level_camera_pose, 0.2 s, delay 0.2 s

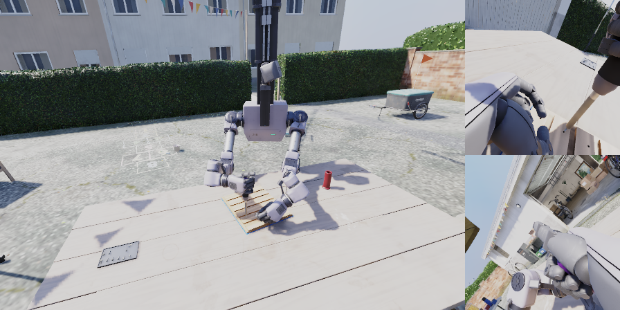R 94 500 849, 95 -2 32, 32 -4 -95, 0, tips 65 96 80, 21 36 67, 5 32 62, -11 31 61, -28 43 72. L 90 675 802, -69 60 41, 46 -7 89, 3, tips 15 -33 108, 22 -59 109, 5 -43 74, -11 -40 66, -27 -37 60. Base. Camera 734, -2 41 91, 100 5 0
R524625462595498532532496405000t500500500i500500500m500500500r500500500l500500500 L522669451431560541546493589003t500500500i500500500m500500500r500500500l500500500 B500500500

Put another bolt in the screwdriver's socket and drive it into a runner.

R523626462595499532532496405000i500502496m500504495r500502497l500501499 Li500501500m500500499
